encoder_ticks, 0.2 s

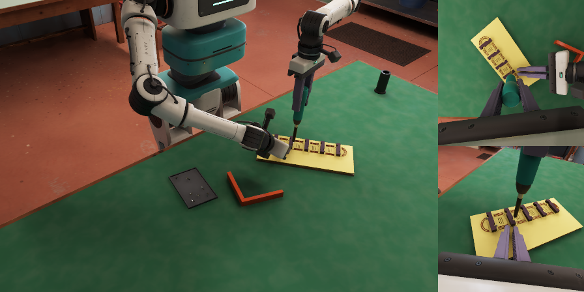R joints 62 29 -96 78 -54 41 -83, 434 28 29, -13 76 -63, 99 17 0, 9. L joints 85 25 -86 101 -94 93 -95, 433 71 187, 0 0 -100, 17 -99 0, 35. Torso joints 394. Base. Camera 1063 -785 854, -59 50 -63, 63 77 1
2748,2384,952,2931,1429,2513,1109,9,3011,2336,1071,3194,975,3103,965,35,394,0,0,2048

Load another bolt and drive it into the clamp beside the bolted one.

2748,2382,948,2929,1425,2512,1111,9,3009,2337,1070,3193,973,3101,962,24,394,0,0,2048
